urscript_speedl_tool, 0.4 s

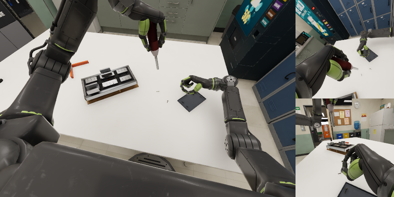R 179 465 364, -77 56 -32, -61 -47 64, 0, tips 18 41 106, 19 53 107, 7 46 63, -10 43 56, -22 42 51. L 26 222 381, 17 99 -1, -87 15 -46, 26, tips 15 -22 124, 23 -63 125, 6 -64 125, -10 -43 56, -22 -42 51. Base. Head 12 56. Camera 562, 0 83 56, 100 0 0

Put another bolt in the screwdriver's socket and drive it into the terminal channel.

speedl(in_tool([0.037, 0.055, 0.030, -0.27, 0.48, 0.40]), a=5) # right
rq_move(255) # right
set_thumb([0.000, 0.000, 0.000]) # right
set_index([0.001, -0.003, -0.001]) # right
set_middle([0.000, 0.000, 0.000]) # right
set_ring([0.000, 0.000, 0.000]) # right
set_little([0.000, 0.000, 0.000]) # right
speedl(in_tool([0.069, -0.074, 0.016, 0.11, 0.06, 0.00]), a=5) # left
rq_move(225) # left
set_thumb([0.000, 0.000, 0.000]) # left
set_index([0.000, 0.000, 0.000]) # left
set_middle([0.000, 0.000, 0.000]) # left
set_ring([0.000, 0.000, 0.000]) # left
set_little([0.000, 0.000, 0.000]) # left
set_base([0.000, 0.000, 0.000])
set_head([0.00, 0.00])
